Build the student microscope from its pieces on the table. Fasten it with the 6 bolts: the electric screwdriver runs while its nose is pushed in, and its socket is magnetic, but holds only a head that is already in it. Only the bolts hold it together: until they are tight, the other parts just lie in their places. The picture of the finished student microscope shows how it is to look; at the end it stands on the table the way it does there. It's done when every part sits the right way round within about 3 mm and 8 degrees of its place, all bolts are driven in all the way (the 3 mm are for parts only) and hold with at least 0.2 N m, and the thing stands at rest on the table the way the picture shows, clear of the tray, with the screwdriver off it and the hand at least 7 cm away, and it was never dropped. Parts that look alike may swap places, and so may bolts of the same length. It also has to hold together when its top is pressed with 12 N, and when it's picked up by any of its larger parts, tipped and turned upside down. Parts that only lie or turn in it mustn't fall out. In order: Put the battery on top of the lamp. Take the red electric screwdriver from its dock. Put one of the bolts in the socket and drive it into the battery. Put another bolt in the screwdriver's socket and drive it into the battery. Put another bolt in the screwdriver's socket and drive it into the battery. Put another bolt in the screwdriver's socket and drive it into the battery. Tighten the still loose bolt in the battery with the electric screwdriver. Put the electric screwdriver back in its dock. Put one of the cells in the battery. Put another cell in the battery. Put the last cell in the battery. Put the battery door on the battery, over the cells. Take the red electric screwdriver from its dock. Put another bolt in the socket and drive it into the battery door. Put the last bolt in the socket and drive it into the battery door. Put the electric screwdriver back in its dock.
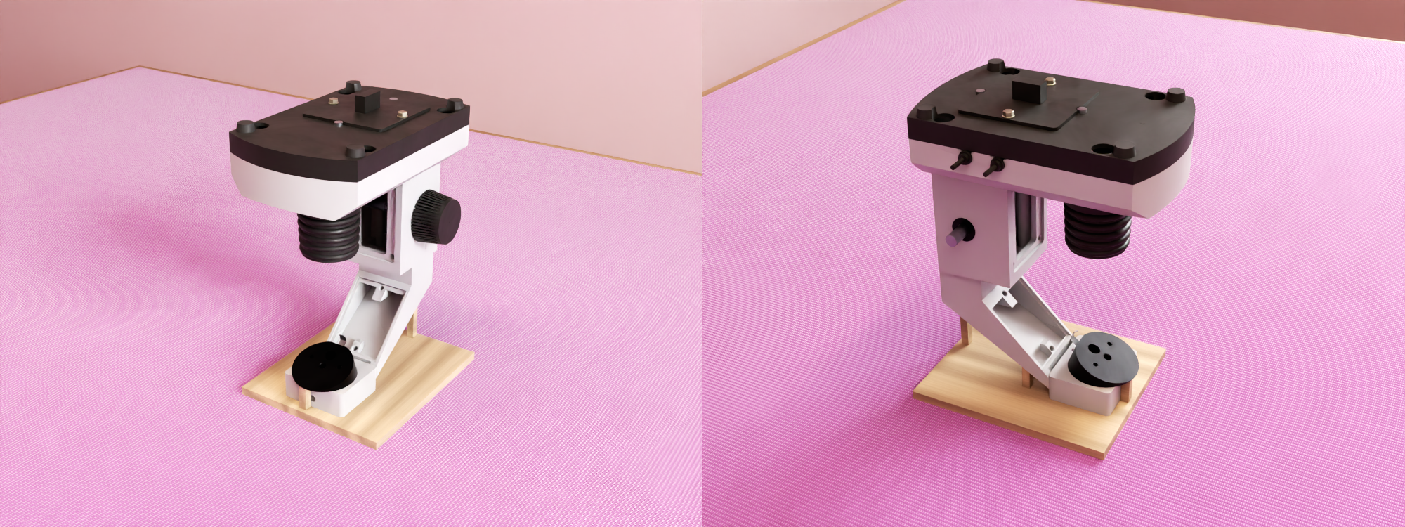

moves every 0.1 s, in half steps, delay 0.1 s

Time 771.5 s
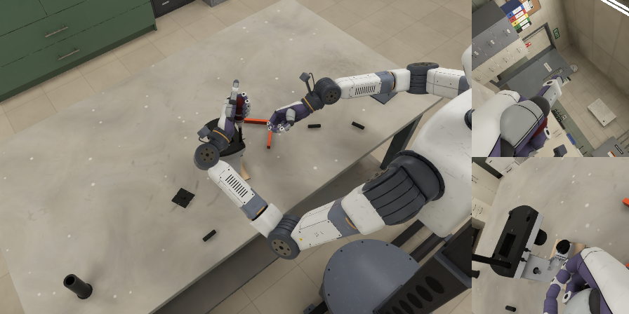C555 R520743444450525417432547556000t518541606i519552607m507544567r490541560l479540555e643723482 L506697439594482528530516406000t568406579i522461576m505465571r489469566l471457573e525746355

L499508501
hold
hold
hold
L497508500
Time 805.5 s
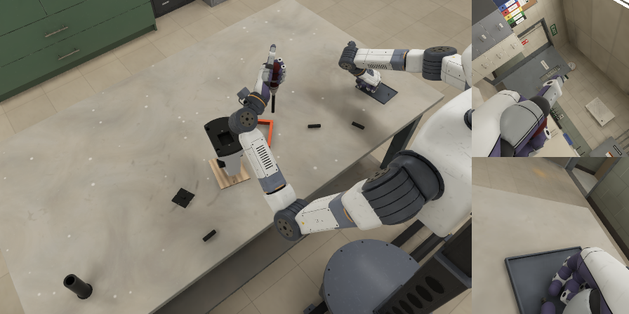C555 R625792542503599510600498491002t518535606i518559608m507544574r490540566l478539559e656715490 L533686461595482527530515406000t568406579i522461576m505465571r489469565l471457573e531747368

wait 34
R500500500500502500500
R499498501500506500500
R494498503500512500500
R494498503500514500500
R493502502500512500500
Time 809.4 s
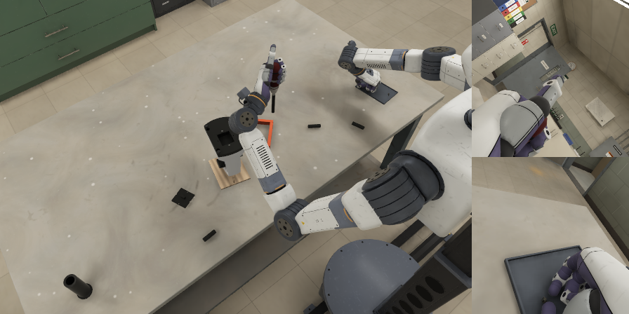C555 R625792542503599510599498486002t518535606i518559608m507544574r490540566l478539559e653715489 L533686461595482527530515406000t568406579i522461576m505465571r489469565l471457573e531747368

R499504501
R500506500
hold
hold
R500504500t500502500i500498500
Ri500498499
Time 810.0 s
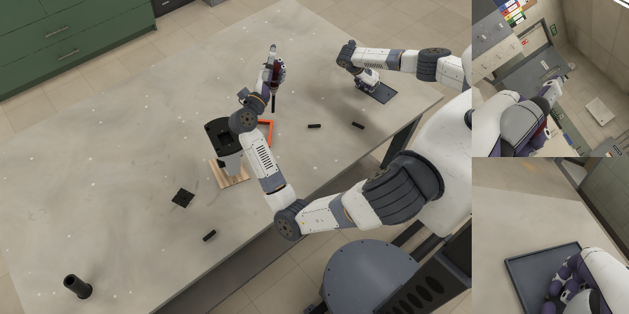C555 R624792542504599510598498482001t518535606i518559608m507544574r490540566l478539559e651715489 L533686461595482527530515406000t568406579i522461576m505465571r489469565l471457573e531747368

Rt500504498i501496498m500500497r500501498l501500498
Rt500504498i501496498r500500497
Rt500502499i500498499m500500497l501500497
Rt500502500i500498500m500500497r500500497
R500502500m500500497r500500497l500500498
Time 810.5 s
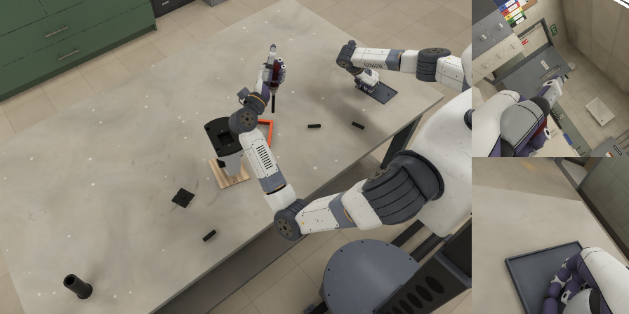C555 R624793542504599510598498482000t518539604i519554606m507544571r491540562l479539556e651715489 L533686461595482527530515406000t568406579i522461576m505465571r489469565l471457573e531747368

Rt500502500i500498500m500500497l500500498
R500500500t500502500i500498500m500500497r500500497l500500498
Rm500500497l500501498
Rt500503499m500500497r499501497l500501498
Ri501497499m500500497l500501498
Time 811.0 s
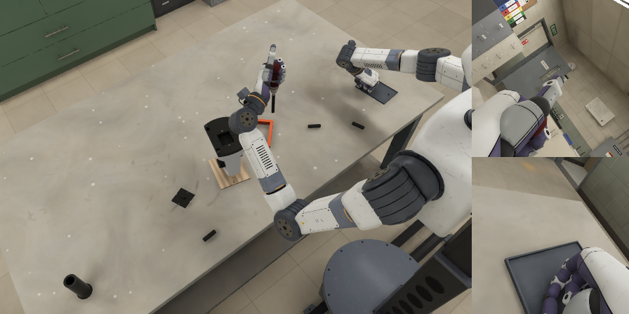C555 R624793542504599510598498482000t518540605i519554607m507544566r490540558l479540553e651715489 L533686461595482527530515406000t568406579i522461576m505465571r489469565l471457573e531747368

Rl500501498
Rm500501498r500501499
Ri500497499l500501499
Rr500501499
Rr500501499
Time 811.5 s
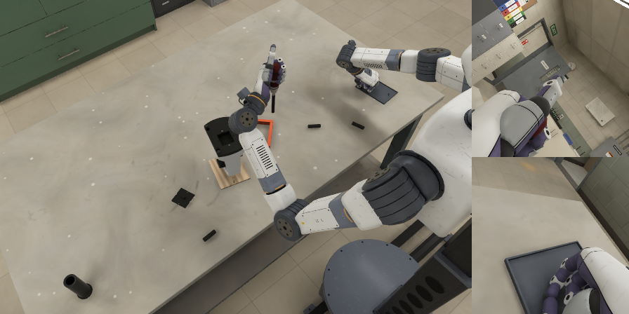C555 R624793542504599510598498482000t518540605i519553607m507545563r490542557l478542551e651715489 L533686461595482527530515406000t568406579i522461576m505465571r489469565l471457573e531747368

hold
Rr500501499
R500504500
R500506500
hold
hold
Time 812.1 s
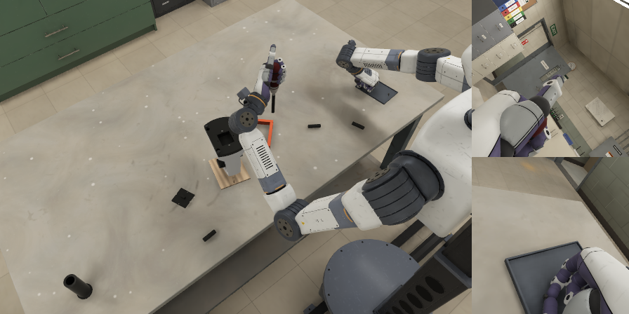C555 R624793542504599510598498482000t518540605i519553607m507545563r490543556l478542551e651715489 L533686461595482527530515406000t568406579i522461576m505465571r489469565l471457573e531747368

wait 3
R500504500
R500500500
R500496500
R501494501t500503499
R501494501
hold
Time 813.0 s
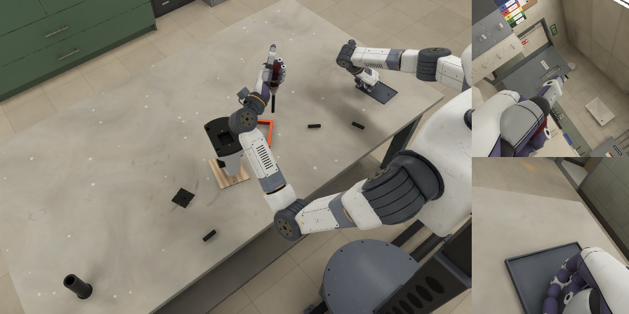C555 R624792543504599510598498482000t518540605i519553607m507545563r490543556l478542551e652715489 L533686461595482527530515406000t568406579i522461576m505465571r489469565l471457573e531747368

Ri501497498
hold
hold
Rt500503499i500496498
hold
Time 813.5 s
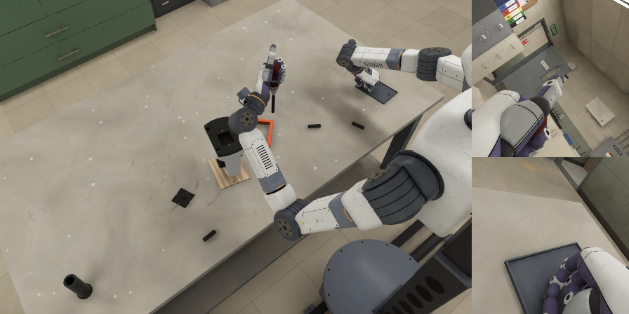C555 R624792543504599510598498482000t518540605i519553607m507545563r490543556l478542551e652715489 L533686461595482527530515406000t568406579i522461576m505465571r489469565l471457573e531747368

hold
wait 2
R500494497i501497498
R500486497t501502499m500500501r500500501
R500478500i501498498m500500502r500500502l501500501
R501474501r500499502l501499502
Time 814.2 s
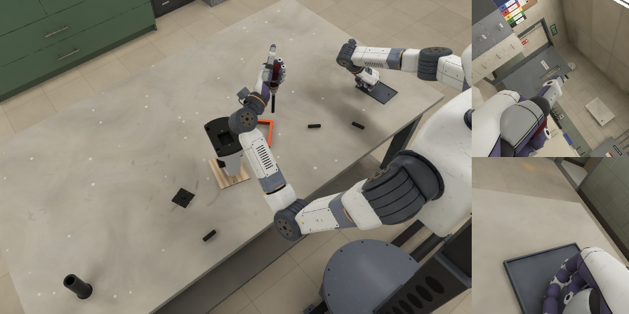C555 R624790542504599510598498482000t518540605i519553607m507545563r490543556l478542551e653714490 L533686461595482527530515406000t568406579i522461576m505465571r489469565l471457573e531747368

R500478500t500501500i500498499m500499502r500499502
R500486500m500499502l500499502
Rr500500501
Rr500500501
Rm500500501
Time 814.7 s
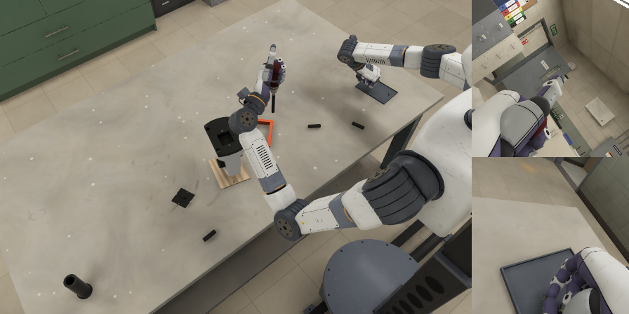C555 R624787543504599510598498482000t518540606i519553607m507544566r490542559l478540554e655713490 L533686461595482527530515406000t568406579i522461576m505465571r489469565l471457573e531747368

Rr500500501
hold
Rl501500501
Rm499500501
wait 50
R499498499500500503500
R497492497502494504500
R496484496502484507500
R494482492502472510500
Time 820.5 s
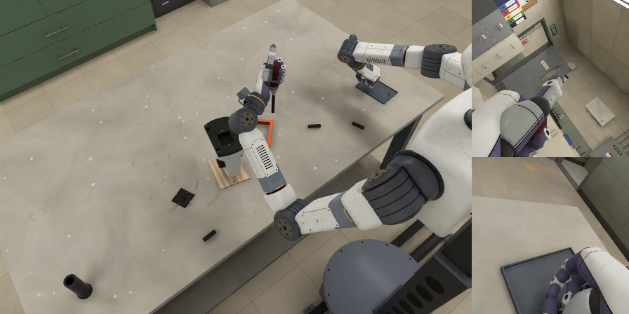C555 R623786542502599511599500485000t518540606i519553607m506544568r490542560l479540555e658713491 L533686461595482527530515406000t568406579i522461576m505465571r489469565l471457573e531747368

R488482489501464514500
R484486485501462517500
R479488484500462518500
R475490480500462518500e551488503
R472490477500464521500
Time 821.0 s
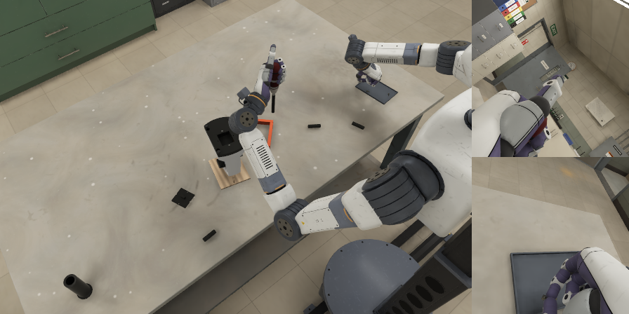C555 R619782539486599510598512514000t518540606i519553607m506544568r490542560l479540555e671711492 L533686461595482527530515406000t568406579i522461576m505465571r489469565l471457573e531747368

R467490473498464523500
R464490471497466524500
R459490468497466527500
R456492468497468527500
R453494466497468527500
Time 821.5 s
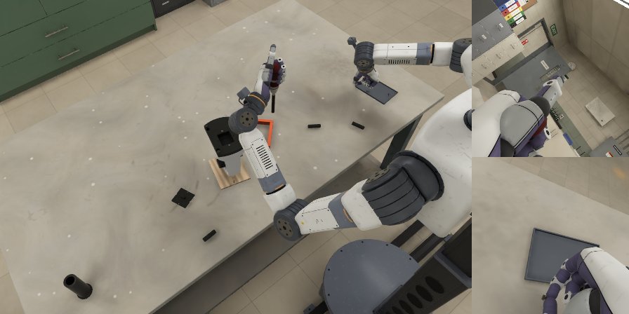C555 R610780532466594502586531541000t518540606i519553607m506544568r490542560l479540555e680710491 L533686461595482527530515406000t568406579i522461576m505465571r489469565l471457573e531748368

R453494463496468529500e527496494
R450492460497470530500
R448490459496472531500
R444492455496474531500
R444490455496476531500
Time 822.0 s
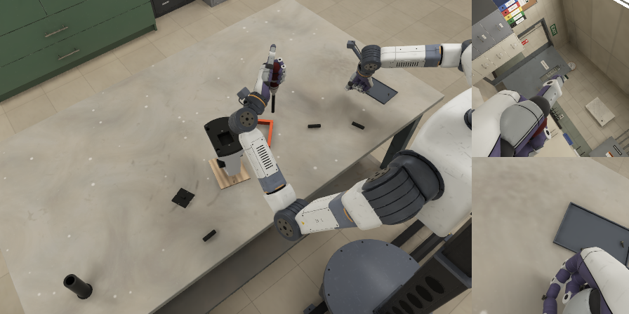C555 R597778523446583488564550559000t518540606i519553607m506544568r490542560l479540555e685710490 L533686461595482527530515406000t568406579i522461576m505465571r489469565l471457573e531747368

R442488453496478531500
R444488455497478530500
R440486454497480533500e503508494
R438486452497482533500
R438484449497482533500
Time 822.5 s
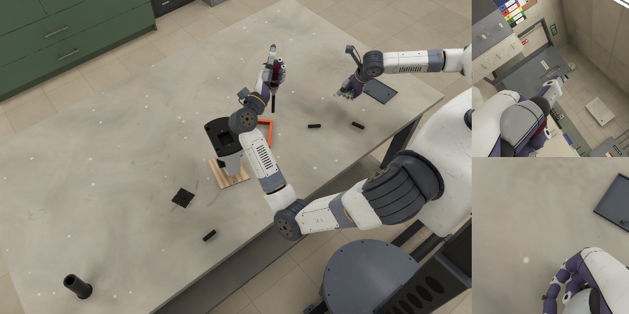C555 R582774511429566475537564567000t518540606i519553607m506544568r490542560l479540555e686713488 L533686461595482527530515406000t568406579i522461576m505465571r489469565l471457573e531747368

R436484448497482533500
R436482448499484534500
R435482447499484534500
R438482447500486533500e487526491
R438482444502486534500
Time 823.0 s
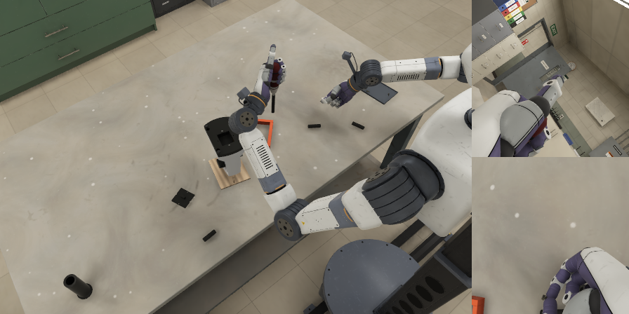C555 R566769498419545464509572569000t518540606i519553607m506544568r490542560l479540555e684719486 L533686461595482527530515406000t568406579i522461576m505465571r489469565l471457573e531747368

R438482447500488535500
R436482448502488537500
R439482451503490535500
R439480451505490537500e473536479
R442478453505492537500
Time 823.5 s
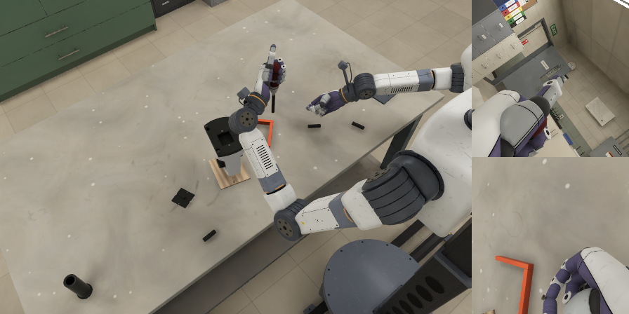C555 R550764486413522456481569570000t518540606i519553607m506544568r490542560l479540555e678728481 L533686461595482527530515406000t568406579i522461576m505465571r489469565l471457573e531747368

R442478453505492537500
R445478453506492535500
R447476455508492536500
R449476454509494538500
R449476454511494539500
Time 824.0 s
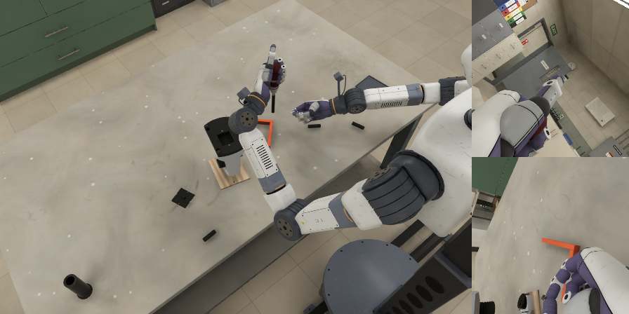C555 R537757474413498450457556571000t518540606i519553607m506544568r490542560l479540555e669737474 L533686461595482527530515406000t568406579i522461576m505465571r489469565l471457573e531747368

R450476457513494539500
R451476461515494540500
R456478463515496540500
R459480465516496539500
R466480469519498539500
